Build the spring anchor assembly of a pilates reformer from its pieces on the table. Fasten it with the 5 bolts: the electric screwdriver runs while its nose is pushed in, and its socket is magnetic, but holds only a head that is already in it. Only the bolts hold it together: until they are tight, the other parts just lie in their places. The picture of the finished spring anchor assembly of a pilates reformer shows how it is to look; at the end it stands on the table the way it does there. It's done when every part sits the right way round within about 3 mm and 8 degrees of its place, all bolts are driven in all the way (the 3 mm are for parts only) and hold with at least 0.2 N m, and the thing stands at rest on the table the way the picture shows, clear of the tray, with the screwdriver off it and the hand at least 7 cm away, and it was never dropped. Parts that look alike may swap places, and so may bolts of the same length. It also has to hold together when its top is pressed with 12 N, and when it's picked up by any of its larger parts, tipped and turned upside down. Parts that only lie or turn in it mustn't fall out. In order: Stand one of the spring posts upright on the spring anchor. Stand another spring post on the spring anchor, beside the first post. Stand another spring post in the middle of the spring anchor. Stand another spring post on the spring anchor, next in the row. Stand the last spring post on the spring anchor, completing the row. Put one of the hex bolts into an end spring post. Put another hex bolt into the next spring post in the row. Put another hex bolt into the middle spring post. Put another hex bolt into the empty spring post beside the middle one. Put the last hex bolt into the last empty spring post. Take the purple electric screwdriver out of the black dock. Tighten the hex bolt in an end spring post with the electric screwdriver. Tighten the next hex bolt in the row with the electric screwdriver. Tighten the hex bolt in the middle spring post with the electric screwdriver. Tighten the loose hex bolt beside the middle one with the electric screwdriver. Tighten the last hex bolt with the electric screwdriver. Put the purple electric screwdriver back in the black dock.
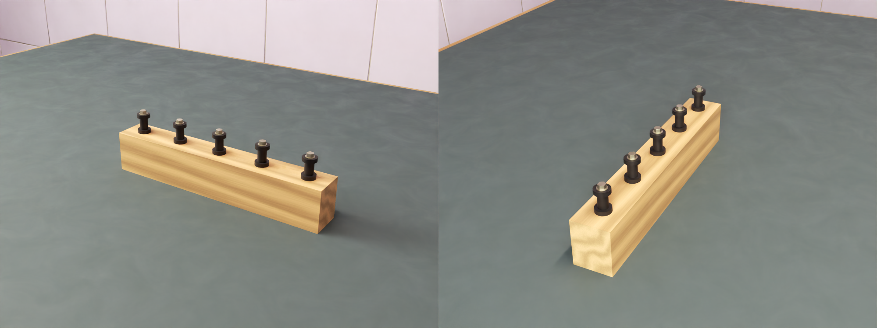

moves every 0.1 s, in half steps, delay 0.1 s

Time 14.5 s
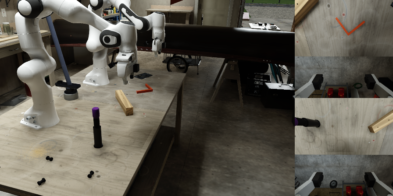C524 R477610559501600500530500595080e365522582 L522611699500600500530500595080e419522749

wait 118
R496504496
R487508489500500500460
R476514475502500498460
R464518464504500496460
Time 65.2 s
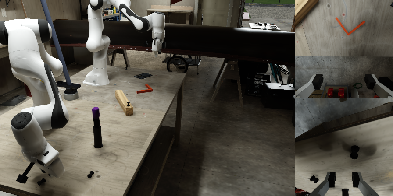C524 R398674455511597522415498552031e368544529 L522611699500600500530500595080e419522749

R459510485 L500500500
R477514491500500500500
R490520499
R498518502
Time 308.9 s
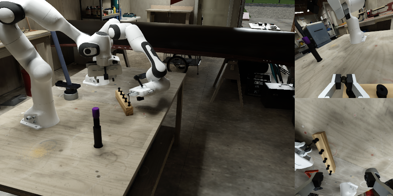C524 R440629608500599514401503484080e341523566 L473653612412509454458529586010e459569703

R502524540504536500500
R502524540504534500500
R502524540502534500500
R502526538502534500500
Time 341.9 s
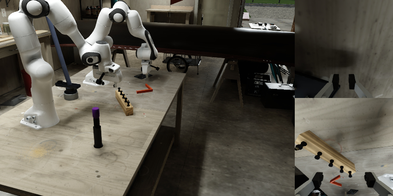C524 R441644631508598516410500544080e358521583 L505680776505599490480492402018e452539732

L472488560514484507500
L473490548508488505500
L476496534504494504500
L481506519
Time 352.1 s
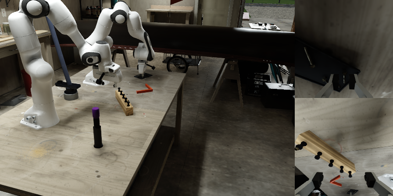C524 R441644631508598516410500544080e358521583 L496680789500600500481500402018e454540732

L496510500
L496512500
L496512500500500502500
L498512498
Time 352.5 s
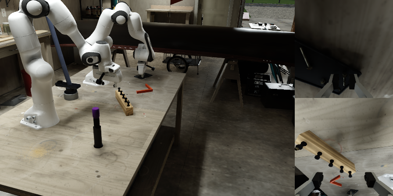C524 R441644631508598516410500544080e358521583 L495682789500600500481500402018e456542732

L500510498
L500508498
L500506500
L500504500
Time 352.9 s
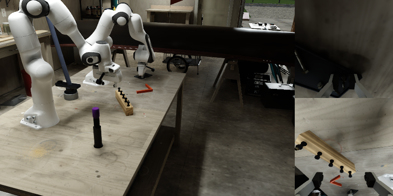C524 R441644631508598516410500544080e358521583 L495684788499600500481500402018e457543731

L500506500
L500506500500500500482
hold
hold
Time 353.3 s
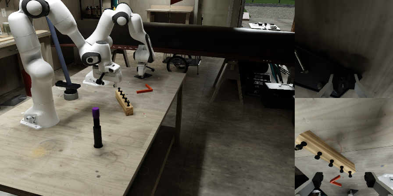C524 R441644631508598516410500544080e358521583 L495684788500600500481500402018e457543731

hold
L500500500500500500500
hold
L500500498500500500500
L500500498500500500515
L500500500
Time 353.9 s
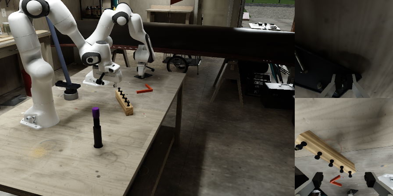C524 R441644631508598516410500544080e358521583 L495684788500600500481500402011e457543732

hold
L500500500500500500491
hold
hold
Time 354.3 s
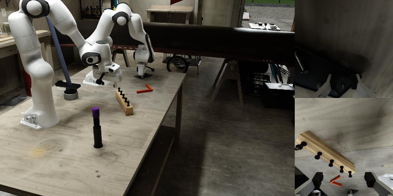C524 R441644631508598516410500544080e358521583 L495684788500600500481500402020e457543732

hold
hold
L500500500500500500506
hold
hold
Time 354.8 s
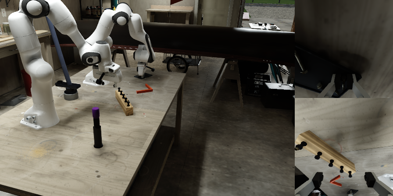C524 R441644631508598516410500544080e358521583 L495684788500600500481500402016e457543732

hold
L500494500
L500482502
L500474502
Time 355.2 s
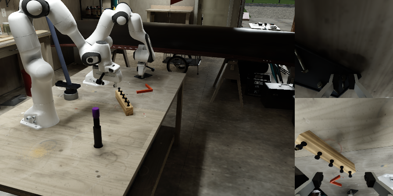C524 R441644631508598516410500544080e358521583 L495683788500600500481500402018e457543732

L498474502
L500482500
L500492500
hold
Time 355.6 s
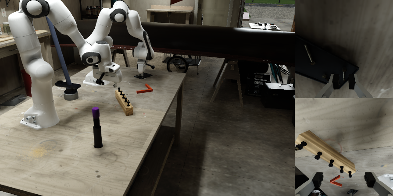C524 R441644631508598516410500544080e358521583 L495679788500600500480500402018e452539733

hold
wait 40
L500498500
L500494500500502500500
L500490500502504500500
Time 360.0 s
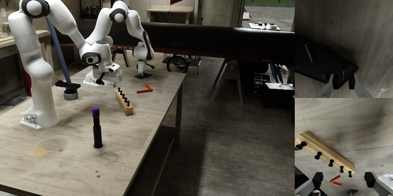C524 R441644631508598516410500544080e358521583 L495678788500600500480500402018e452538733

L500502500
L502516498500502500500
L500518498
L500508500
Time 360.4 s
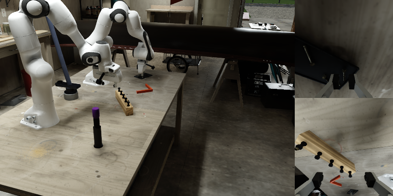C524 R441644631508598516410500544080e358521583 L495680788500600500478500402018e453539733

hold
hold
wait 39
L500502500
L500506498
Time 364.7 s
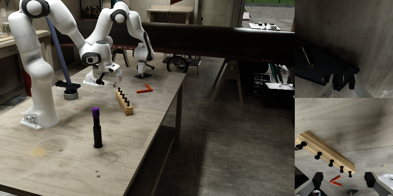C524 R441644631508598516410500544080e358521583 L495680788500600500478500402018e454540733

L500510498
L500512498
L502512500
L502510500
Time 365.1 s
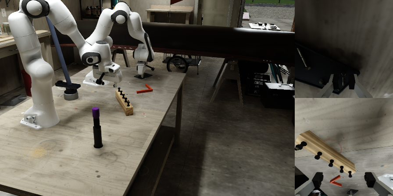C524 R441644631508598516410500544080e358521583 L495682788500600500478500402018e455541732

L500508500
L500508500
L500506500
L500504500
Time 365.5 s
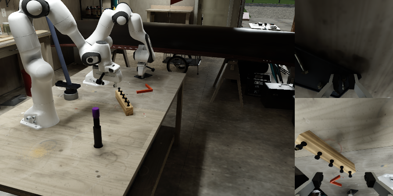C524 R441644631508598516410500544080e358521583 L495684788500600500478500402018e457543732

L500504498
hold
L500504498500500500483
hold
L500504500
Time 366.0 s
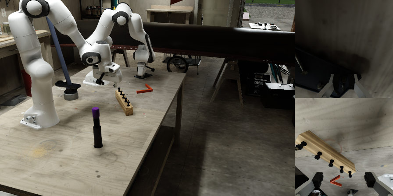C524 R441644631508598516410500544080e358521583 L495684788500600500478500402011e457543732

hold
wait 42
L500500500
L500488500
L500476496
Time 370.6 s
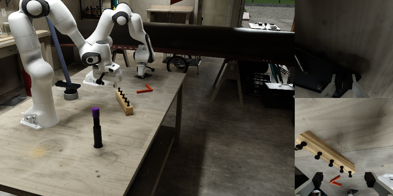C524 R441644631508598516410500544080e358521583 L495684788500600500478500402011e457543732

L501474484500502500500
L504478468496504500500
L507482445492508499500
L506486432486514495500
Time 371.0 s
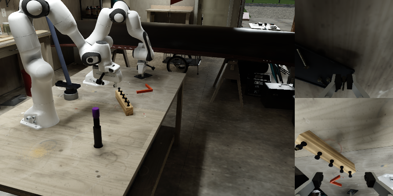C524 R441644631508598516410500544080e358521583 L496679784500600499477499403011e451538732

L503490428480520493500
L500492430474524494500
L498492428472526494500
L496494430474526494500
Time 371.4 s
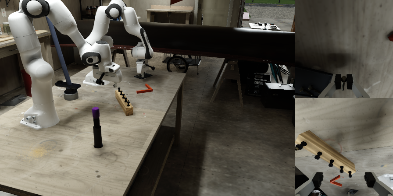C524 R441644631508598516410500544080e358521583 L496677769503599485463487408011e445533737

L496494430474526494500
L496496428474526494500
L497496426474526494500
L497496424476528496500
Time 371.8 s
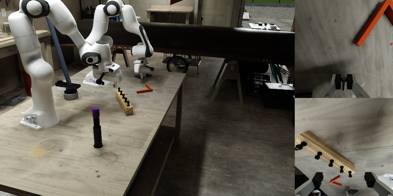C524 R441644631508598516410500544080e358521583 L495676753503594465445473421011e442530741

L495494424476530496500
L493492426476528496500
L492490428476528496500
L491488426476530496500
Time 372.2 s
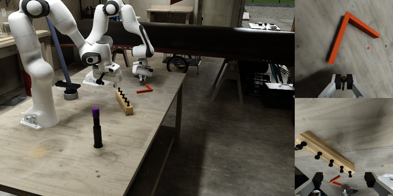C524 R441644631508598516410500544080e358521583 L494675737497586449428463441011e441530740

L489488427478530495500
L487486425478530497500e499504482
L483480423478530497500
L481478423478530495500
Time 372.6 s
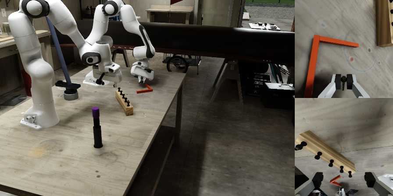C524 R441644631508598516410500544080e358521583 L492672720487577437416457466011e441531738

L483478423478530495500
L483480423478530495500
L481480425478530495500
L479480427478530495500
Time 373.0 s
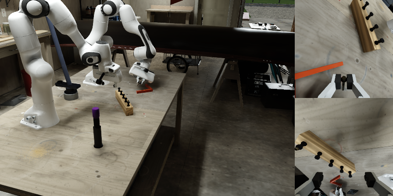C524 R441644631508598516410500544080e358521583 L488667703473566430410457494011e441531735

L475482427478530495500
L475482427478530495500
L477480427478528497500
L481480427476528498500
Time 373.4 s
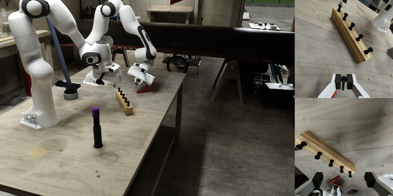C524 R441644631508598516410500544080e358521583 L483663687459556428410462522011e441533731

L481480427476528498500
L482482429476528498500
L480480429474526498500e510520469
L478480429474526500500
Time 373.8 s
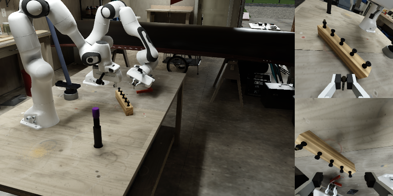C524 R441644631508598516410500544080e358521583 L479659671444544430417470547011e444536726

L480480429474526500500
L482482429472524502500
L482484429470522504500
L482486429472522504500
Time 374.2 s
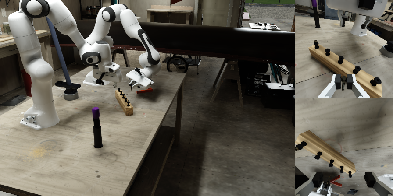C524 R441644631508598516410500544080e358521583 L474654653429529436430484570011e448543717

L484486429472522506500
L484488429474520508500
L484492433480516507500e514540465
L486494439486510505500
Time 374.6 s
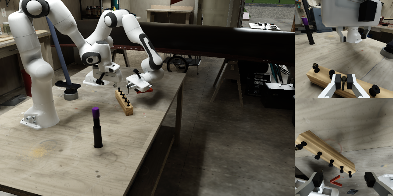C524 R441644631508598516410500544080e358521583 L470651639419515443442495581011e452550712

L489500451492504502500
L492506466
L495514482
L500516494
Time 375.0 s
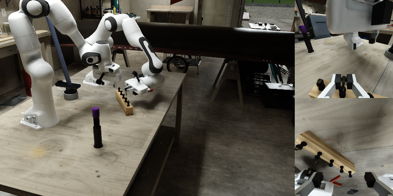C524 R441644631508598516410500544080e358521583 L467651628416509447447500585011e453556707

L502510498
hold
hold
hold
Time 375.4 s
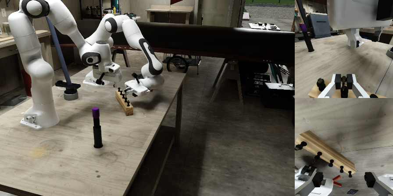C524 R441644631508598516410500544080e358521583 L467653627416509446446500584011e453557706

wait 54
L500502502502500504500
L502502502504500506500
L502502502502500506500
L500500500
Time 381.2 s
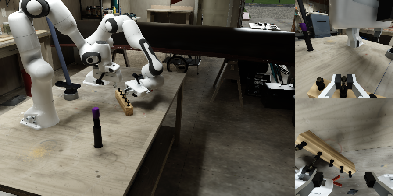C524 R441644631508598516410500544080e358521583 L468653627416508446446497584011e454558706

hold
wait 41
L498498500
L498498502
hold
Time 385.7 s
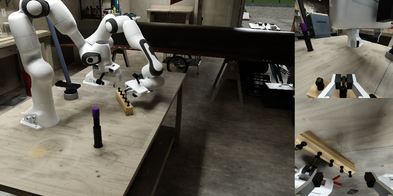C524 R441644631508598516410500544080e358521583 L467654628416507446446496584011e454558706

hold
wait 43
L500502500
hold
L500502500
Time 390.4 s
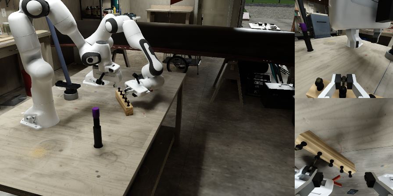C524 R441644631508598516410500544080e358521583 L467653628416507446446496584011e454558706

L500502498
hold
L500502500
hold
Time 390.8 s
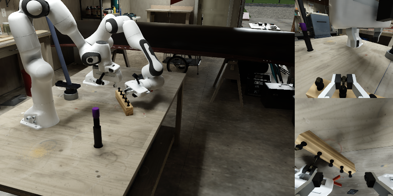C524 R441644631508598516410500544080e358521583 L467654628416507446446496584011e454558706

hold
hold
hold
L500502500
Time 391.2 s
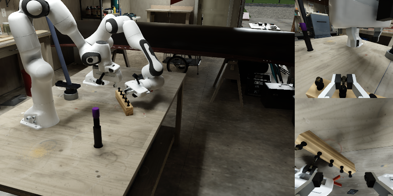C524 R441644631508598516410500544080e358521583 L467654628416507446446496584011e454558706

hold
L500504500
hold
hold
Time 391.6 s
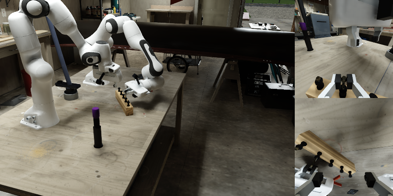C524 R441644631508598516410500544080e358521583 L467655628416507446446496584011e454559706

hold
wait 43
L500504500
L500508498
L500512500
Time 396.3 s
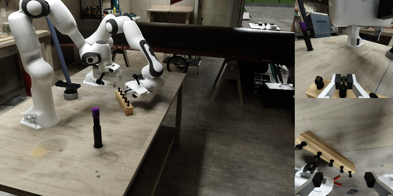C524 R441644631508598516410500544080e358521583 L467655628416508446446496584011e455559706

L500512500
L500512500
L498510500
L500508500
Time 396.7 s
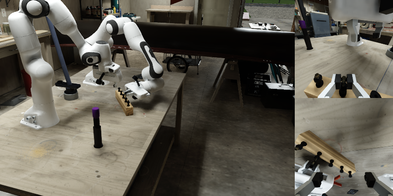C524 R441644631508598516410500544080e358521583 L467658628416507446446496584011e455561705

L500508500
L500510500
L500510500
L500510498
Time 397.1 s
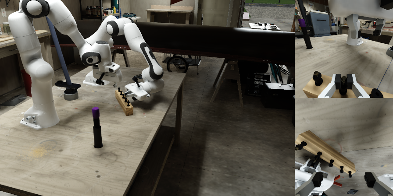C524 R441644631508598516410500544080e358521583 L467660628416507446446496584011e456562705

L500510498
L500508500
L500506502
hold
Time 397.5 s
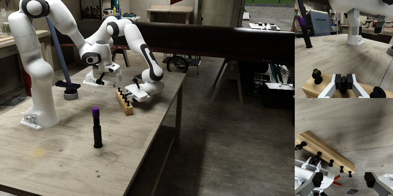C524 R441644631508598516410500544080e358521583 L467662627416507446446496584011e457564704

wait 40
L500502502
hold
hold
L500502500
hold
hold
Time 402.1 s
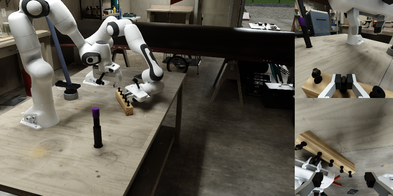C524 R441644631508598516410500544080e358521583 L467662628416507446446496584011e457564704

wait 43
L500502500500500498514
hold
L500502500500500500500
hold
hold
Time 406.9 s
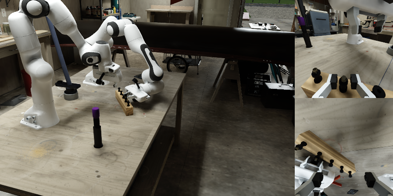C524 R441644631508598516410500544080e358521583 L467662628416508447446496584025e457564704

L504492500
L508482503
L513470515502498500500
L514464531504498498500
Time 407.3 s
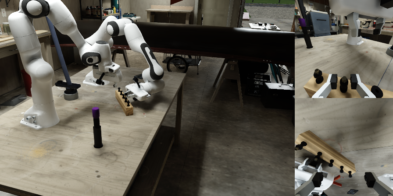C524 R441644631508598516410500544080e358521583 L468660628416508446446496584025e456563705

L515470553508494496500e484454525
L518480571514488495500
L523490577522482495500
L525498573526478494500
